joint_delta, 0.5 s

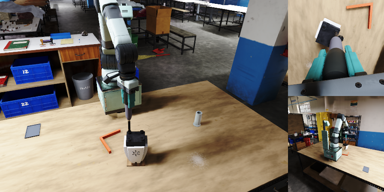R joints 23 17 21 111 -7 53 -103, 418 -66 333, 0 1 -100, -97 -26 0, 37. Camera 1102 -277 797, -79 33 -52, 38 93 1

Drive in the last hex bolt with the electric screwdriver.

R498503499503497495503463
